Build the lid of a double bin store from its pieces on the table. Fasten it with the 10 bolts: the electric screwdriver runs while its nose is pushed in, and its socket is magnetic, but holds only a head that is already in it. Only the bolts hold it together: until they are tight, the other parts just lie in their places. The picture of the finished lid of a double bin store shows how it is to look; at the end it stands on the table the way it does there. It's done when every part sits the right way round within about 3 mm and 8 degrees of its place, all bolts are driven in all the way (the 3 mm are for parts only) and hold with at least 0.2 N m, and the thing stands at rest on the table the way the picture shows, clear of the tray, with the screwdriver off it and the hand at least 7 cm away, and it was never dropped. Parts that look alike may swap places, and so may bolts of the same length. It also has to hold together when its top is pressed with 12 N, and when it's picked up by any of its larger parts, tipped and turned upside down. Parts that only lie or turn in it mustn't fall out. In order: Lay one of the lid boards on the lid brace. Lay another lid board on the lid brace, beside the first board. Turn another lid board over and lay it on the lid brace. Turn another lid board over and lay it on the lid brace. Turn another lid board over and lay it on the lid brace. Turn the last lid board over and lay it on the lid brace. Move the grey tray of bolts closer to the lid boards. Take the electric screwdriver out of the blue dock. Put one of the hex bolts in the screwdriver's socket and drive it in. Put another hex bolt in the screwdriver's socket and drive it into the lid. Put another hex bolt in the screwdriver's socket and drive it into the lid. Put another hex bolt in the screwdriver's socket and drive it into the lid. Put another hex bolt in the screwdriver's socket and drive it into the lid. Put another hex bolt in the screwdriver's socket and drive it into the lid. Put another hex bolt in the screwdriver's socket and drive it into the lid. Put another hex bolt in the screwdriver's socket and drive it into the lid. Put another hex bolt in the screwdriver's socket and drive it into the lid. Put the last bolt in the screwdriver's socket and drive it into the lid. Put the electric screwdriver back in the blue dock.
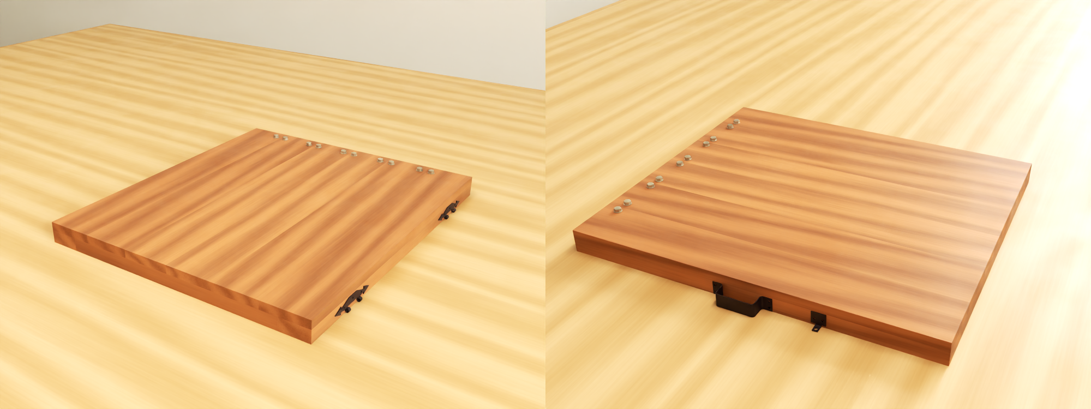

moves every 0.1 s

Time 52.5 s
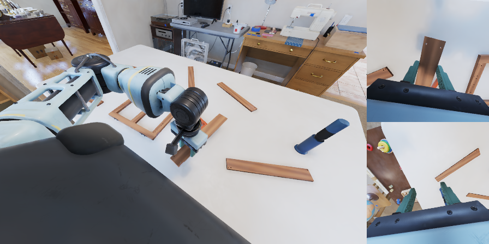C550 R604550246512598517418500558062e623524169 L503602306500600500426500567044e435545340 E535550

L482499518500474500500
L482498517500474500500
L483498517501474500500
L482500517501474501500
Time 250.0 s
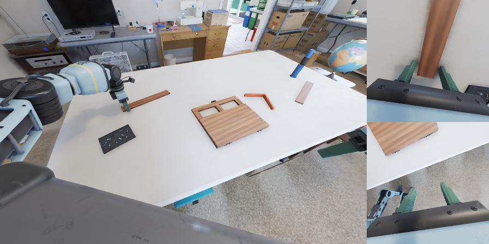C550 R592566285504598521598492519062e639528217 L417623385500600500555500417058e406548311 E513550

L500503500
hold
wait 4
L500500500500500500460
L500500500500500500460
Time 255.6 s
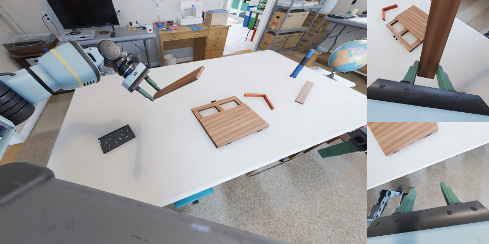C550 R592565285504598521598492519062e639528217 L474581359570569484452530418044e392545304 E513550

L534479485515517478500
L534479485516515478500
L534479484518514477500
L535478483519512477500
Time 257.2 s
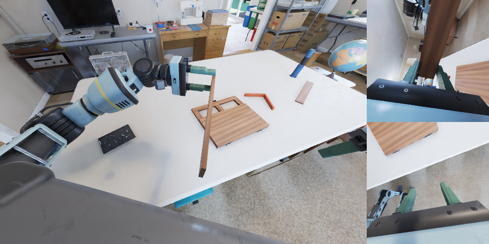C550 R592565285504598520598492519062e639528217 L524549336597500478500600500044e408569306 E513550

hold
hold
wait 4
B500500507
B500499521
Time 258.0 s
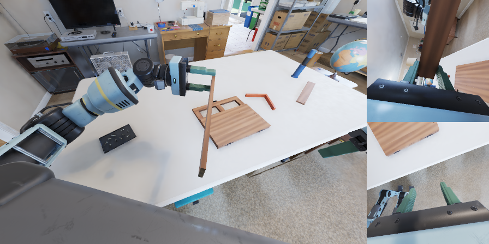C550 R592565285504598521598492519062e639528216 L524549336597500478500600500044e409569307 E513550

B500497539
B499496552
B499496560
B499496560
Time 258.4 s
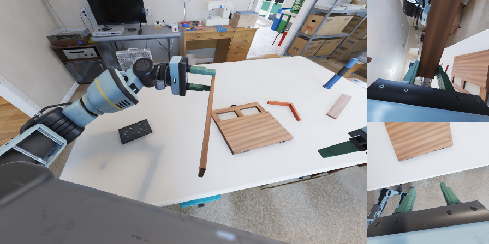C550 R592565285504598520598492519062e639528214 L524549336597500478500600500044e411569308 E513550

B500496553
B500497541
B500499524
hold
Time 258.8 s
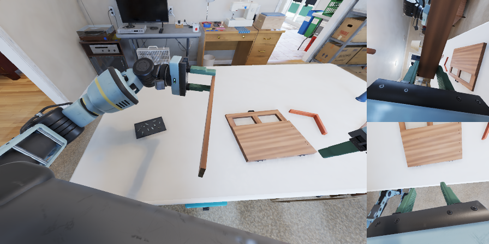C550 R592565285504598520598492519062e639528217 L524549336597500478500600500044e408569306 E513550

hold
hold
hold
hold
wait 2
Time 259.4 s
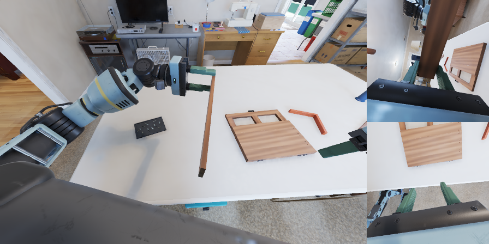C550 R592565285504598521598492519062e639528217 L524549336597500478500600500044e408569306 E513550

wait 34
R498498503500499501500 L500497500501500500500
R491494509501498504500 L501492501506500499500
R484490516502496508500 L501486502511500497500
R478486522504493514500 L500481502516500496500
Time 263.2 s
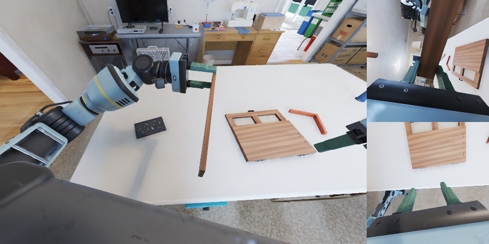C550 R588563289497598522598498522062e639527220 L524546336597500478502600509044e409568307 E513550

R474483525505491518500 L500478503521500495500
R474482526506490520500 L501479503524500495500
R475482525507489521500 L501481503524500495500e506494504
R476482524508489522500 L500481502524500494500
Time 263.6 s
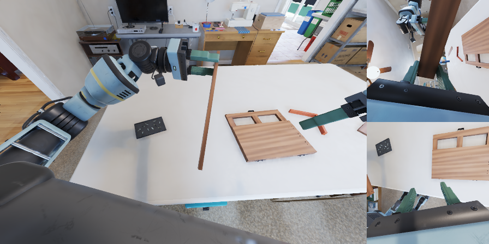C550 R577555300466590527590523537062e638528225 L524537337597500478509590543044e412566308 E513550

R477482522509490522500 L500481502525500494500
R477483521509490521500 L501481503524500494500
R477482521509491521500e498507509 L501480503523500495500
R478482520509491521500 L500482503520500496500
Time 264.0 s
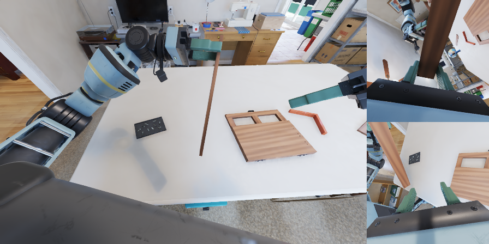C550 R566547310435570530572543554062e637532228 L525529339597500478517566573044e416564310 E513550

R479481519510491521500 L500483503516500496500
R478482520510492521500 L501486503511500497500
R478481521511493521500 L500490502506500498500
R478480522511493521500 L499496501502500499500
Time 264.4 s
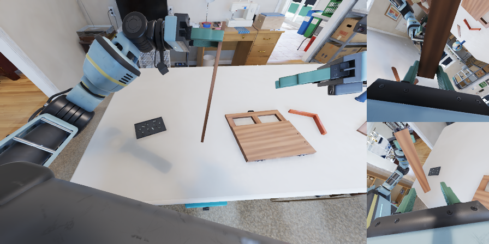C550 R557539319414541529549553570062e635538235 L525523340597500477519551584044e418562311 E513550

R477479523511493521500 L500499500501500500500
R475478525511494521500
R473479525510495519500e480520532 L500500500
R471484521507496514500 Le497497501
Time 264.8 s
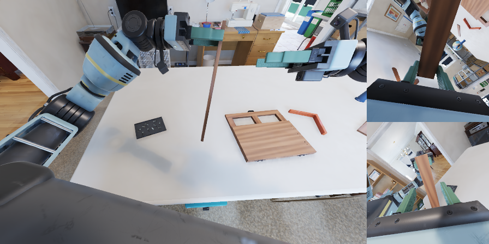C550 R546530330403508524525551582062e628548248 L525522340597500477519550584044e418562311 E513550

R472490514504498508500
R479495508502500504500
R487498504
hold
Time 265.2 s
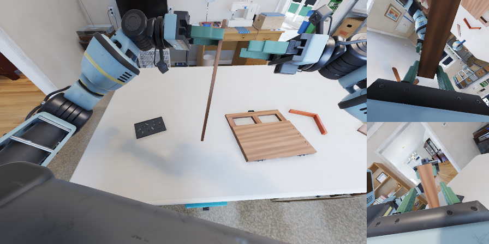C550 R537526334403500523520550584062e623550255 L525522340597500477519550584044e418561312 E513550

hold
hold
hold
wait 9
R499500500500500500496
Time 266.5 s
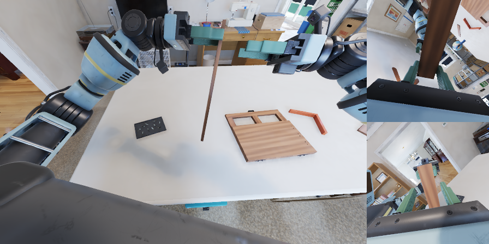C550 R536527334403500523520550584062e623550255 L525522340597500477519550584044e418561311 E513550

R495502500
R488504501
R482505502
R479506501
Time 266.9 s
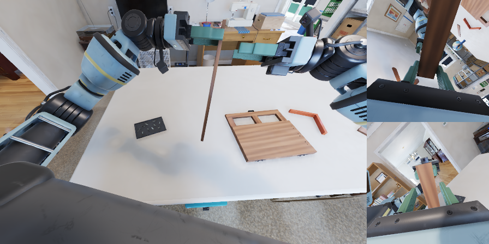C550 R532528335403500523520550584058e621551257 L525522340597500477519550584044e418561312 E513550

R480505502
R484503503
R487501502
R490500502
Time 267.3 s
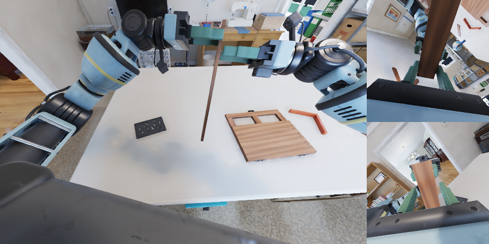C550 R524529335403500523520550584058e618551261 L525522340597500477519550584044e418561311 E513550

R493500501
hold
hold
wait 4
R500500500500500500494
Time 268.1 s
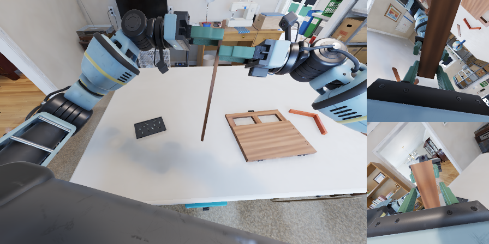C550 R522529336403500523520550584058e617551262 L525522340597500477519550584044e418561311 E513550

hold
hold
R500500500500500500494
hold
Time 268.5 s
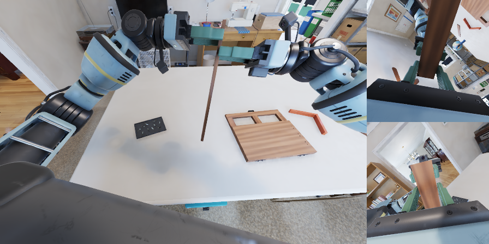C550 R522529336403500523520550584046e617551262 L525522340597500477519550584044e418561311 E513550

R500500500500500500494
hold
hold
hold
R500500500500500500494
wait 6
L500500500500500500518
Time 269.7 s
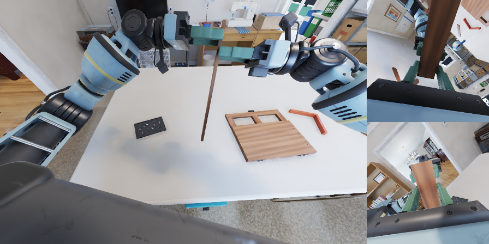C550 R522529336403500523520550584044e617551262 L525522340597500477519550584044e418561311 E513550

hold
hold
hold
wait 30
L499500500
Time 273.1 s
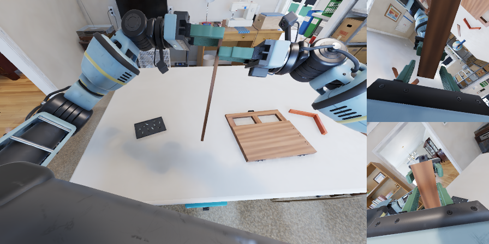C550 R522529336403500523520550584044e617551262 L525522340597500477519550584062e418561311 E513550

L492500502
L483501503
L471505502502499503500
R500500500 L461512498505499508500
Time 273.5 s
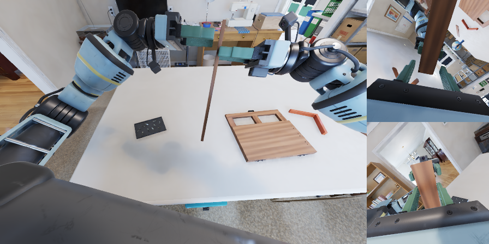C550 R522529336403500523520550584044e617551261 L517523340598502478518549585062e412561310 E513550

R506503499500500499500 L457519493508498514500
R515507499501500497500 L458524488511497519500e456482485
R521520503503499491500 L461525486513497522500
R523534509505499484500 L463524488513498523500
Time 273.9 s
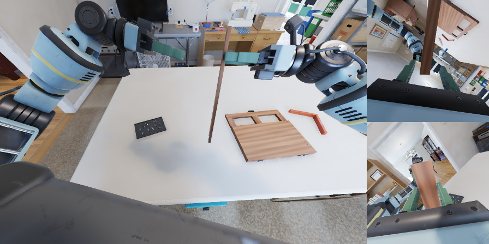C550 R528534336403506523523546586044e619551260 L499533336594531485502538593062e394555304 E513550

R524540513506498478500 L464524489513499523500
R525538514507497474500e499479504 L464522489513499523500
R525537513507496473500 L465520489512500524500
R523536512506495473500 L465519489511501524500
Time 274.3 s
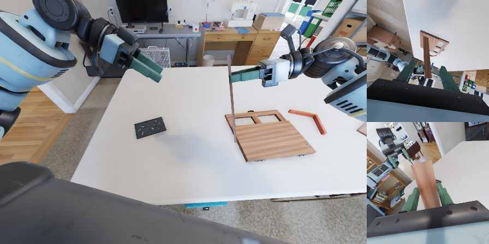C550 R539552342410539521532527591044e619545261 L483543332578563496491517598062e384548298 E513550

R522535512505494474500 L466519490511501524500
R521532512505493474500 L466518491511501524500
R522531511505492474500 L464518490510502524500
R522531511504491474500 L462519489509502525500
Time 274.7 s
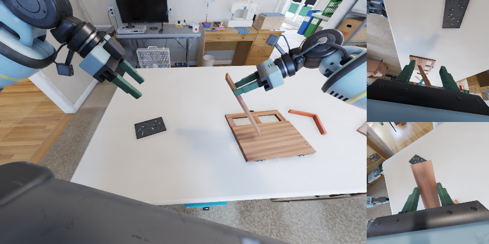C550 R549567347430570516529507596044e614539266 L467552327550586508490497599062e379542294 E513550

R522531511503490474500 L459521488508502525500
R523530511502490474500 L457521488508503525500
R524530511501489475500 L459520487506503522500e487494486
R525531511500488475500 L465518488504502518500
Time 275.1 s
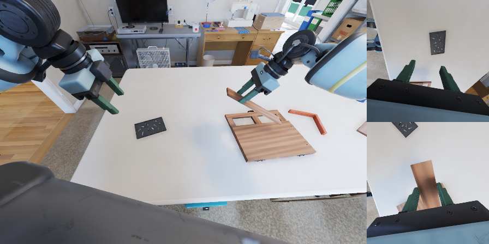C550 R560580352459591509513496599044e605535273 L449561322517597518498483598062e373539289 E513550

R527535511499487475500 L474514491503501512500
R528538512498487476500 L483510494501501507500
R524539511498489479500 L491504497500500504500
R519538509498491483500
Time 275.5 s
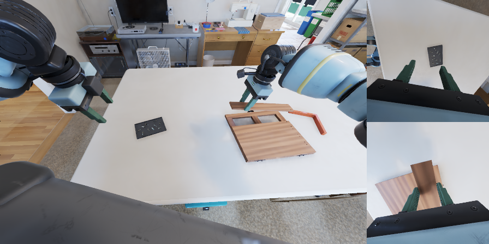C550 R571596357492600502493498600044e592537280 L440565319505598520501480598062e370540285 E513550

R512537505498495490500 L500500500
R506534502
R503528501501500499500
R501519500
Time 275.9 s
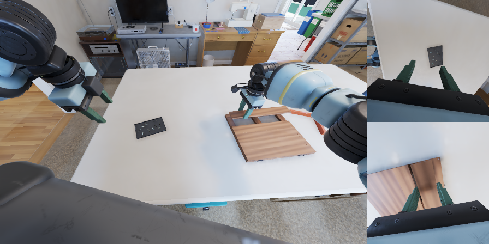C550 R575610358501600500488500599044e586544282 L440565319504598520501480598062e370540285 E513550

R500510500
R500504500
hold
hold
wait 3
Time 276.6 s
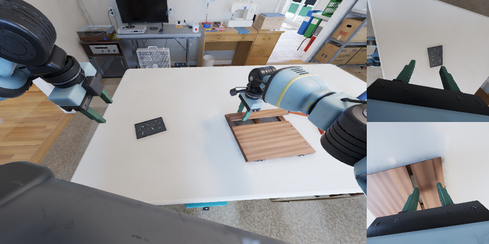C550 R575613358501600501488500599044e586546282 L440565319504598520501480598062e370540285 E513550

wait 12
R500501499
R501506495
R502511491
R501511492
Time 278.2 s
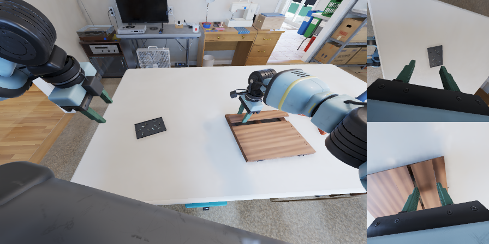C550 R576616356502600501488500599044e589546281 L440565319504598520501480598062e370540285 E513550

R500509494
R500507496
R501505496
R501502495
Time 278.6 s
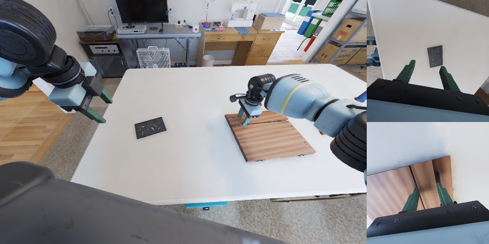C550 R576619354501600501488499599044e592548280 L440565319504598520501480598062e370540285 E513550

R501501495
R500501497499500500500
R500501498
R500501499500500501500
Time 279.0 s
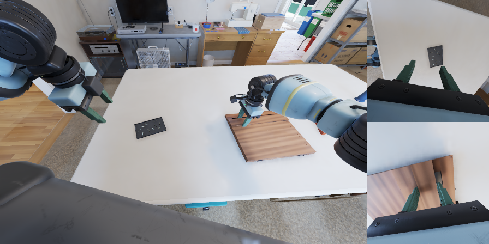C550 R576619353501600500488500599044e593547279 L440565319504598520501480598062e370540285 E513550

R501501500500500502500
hold
R501501500499501501500
hold
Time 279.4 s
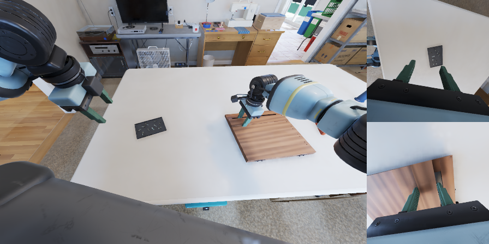C550 R576619353499600500488500599044e593548280 L440565319504598520501480598062e370540285 E513550

hold
hold
hold
hold
hold
hold
hold
hold
R500500500
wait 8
R500500500500500501515
R500500500500500501509
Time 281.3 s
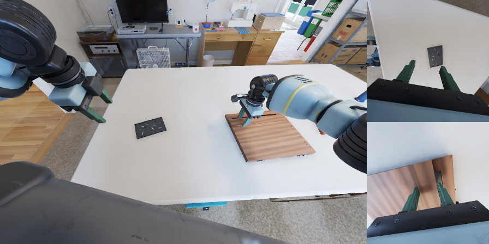C550 R576619353498600500488500599051e593548279 L440565319504598520501480598062e370540285 E513550

R500500499500501500511
R500493499
R500483500e505487500
R499471500 Le499499500
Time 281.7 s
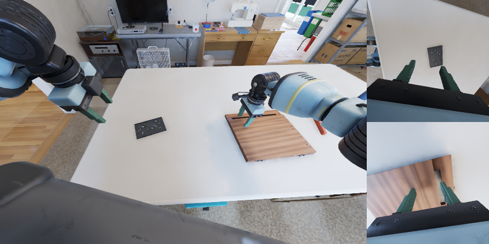C550 R576615353498600500489500599062e594544279 L440565319504598520501480598062e370539285 E513550

R497460500
R494451500
R493450499
R493455499
